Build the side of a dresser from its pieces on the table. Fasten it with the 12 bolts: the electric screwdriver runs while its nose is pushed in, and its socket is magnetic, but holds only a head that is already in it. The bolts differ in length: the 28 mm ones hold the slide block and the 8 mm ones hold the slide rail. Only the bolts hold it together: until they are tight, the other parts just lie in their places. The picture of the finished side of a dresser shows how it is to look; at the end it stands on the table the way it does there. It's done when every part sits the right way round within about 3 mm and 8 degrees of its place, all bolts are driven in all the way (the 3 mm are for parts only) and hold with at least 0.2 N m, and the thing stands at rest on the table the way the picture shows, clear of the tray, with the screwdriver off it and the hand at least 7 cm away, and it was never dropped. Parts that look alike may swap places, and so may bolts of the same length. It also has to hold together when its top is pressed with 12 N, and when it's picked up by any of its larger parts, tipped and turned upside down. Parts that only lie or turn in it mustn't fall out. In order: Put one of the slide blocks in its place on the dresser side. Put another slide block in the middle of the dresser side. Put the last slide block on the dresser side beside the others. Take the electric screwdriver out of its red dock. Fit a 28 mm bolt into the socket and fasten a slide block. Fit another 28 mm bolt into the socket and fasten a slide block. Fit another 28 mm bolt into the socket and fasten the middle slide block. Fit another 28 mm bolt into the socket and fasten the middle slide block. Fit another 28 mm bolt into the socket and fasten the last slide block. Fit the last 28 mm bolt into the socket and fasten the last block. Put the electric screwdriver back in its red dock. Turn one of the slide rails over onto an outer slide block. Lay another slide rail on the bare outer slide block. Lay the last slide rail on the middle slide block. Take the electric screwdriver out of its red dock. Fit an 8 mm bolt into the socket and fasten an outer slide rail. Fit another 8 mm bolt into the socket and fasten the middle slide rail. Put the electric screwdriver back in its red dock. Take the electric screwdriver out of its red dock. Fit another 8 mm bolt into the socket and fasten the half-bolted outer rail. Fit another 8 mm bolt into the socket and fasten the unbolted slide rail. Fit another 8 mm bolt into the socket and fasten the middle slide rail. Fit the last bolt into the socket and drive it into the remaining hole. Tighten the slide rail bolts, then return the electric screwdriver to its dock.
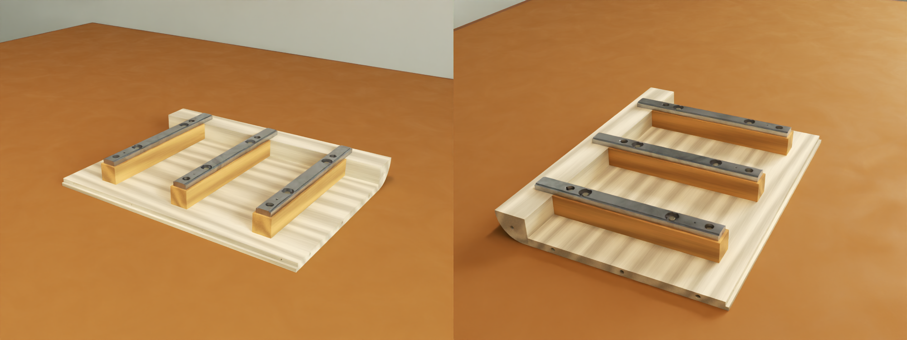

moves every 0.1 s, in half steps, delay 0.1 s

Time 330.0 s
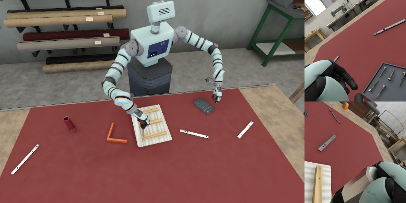C549 R492701385503600506590500456027t512519604i518559605m504558604e434684447 L621733457483598486473509596003t515472591i515450592m506463562e630685559

R496524500
hold
R495524498
hold
hold
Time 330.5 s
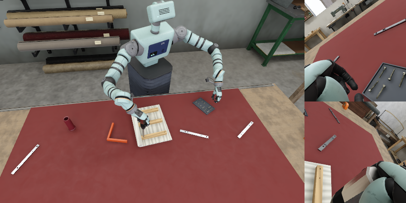C549 R492701385503600506590500456027t512519604i518559605m504558604e433684447 L621733457483598486473509596003t515472591i515450592m506463562e630685559

hold
R496524500
hold
R496524498
hold
